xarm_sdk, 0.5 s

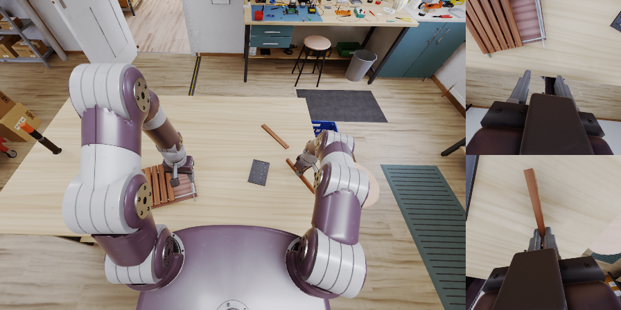R 513 -335 815, 1 0 -100, 52 -85 0, 11. L 355 197 1044, -2 1 -100, -6 -100 -1, 50. Base. Camera 14 1 1724, 55 1 -83, 2 -100 0
right.set_servo_cartesian([512.6, -335.5, 814.7, 179.9, -0.4, 31.4])
right.set_gripper_position(96)
left.set_servo_cartesian([355.0, 196.7, 1044.4, -179.5, 1.2, -3.2])
left.set_gripper_position(457)
base.move(0.0, 0.0, 0.0)

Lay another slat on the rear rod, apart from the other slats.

right.set_servo_cartesian([520.0, -307.5, 868.2, 166.9, -11.1, 36.4])
right.set_gripper_position(0)
left.set_servo_cartesian([382.8, 109.5, 1012.6, -180.0, 0.7, -36.9])
left.set_gripper_position(411)
base.move(0.0, -0.2, 0.0)
